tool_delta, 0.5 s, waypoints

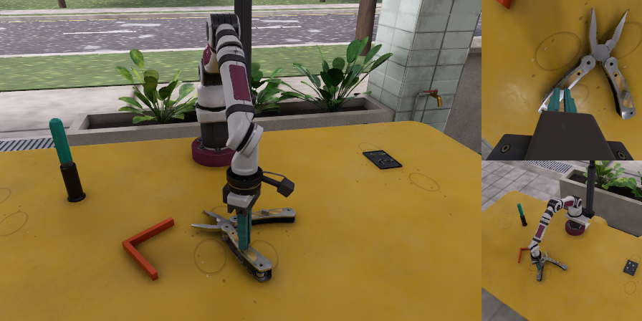R 6 495 549, 0 100 0, 38 0 92, 7. Camera 548, 0 48 88, 100 0 0

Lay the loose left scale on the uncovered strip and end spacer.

R501501511501501501493
